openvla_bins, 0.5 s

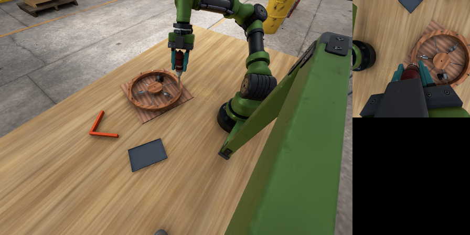R 13 -216 544, -7 81 59, -98 -18 12, 39. Camera 534, 0 -55 -83

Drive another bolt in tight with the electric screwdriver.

129 134 137 126 127 126 80
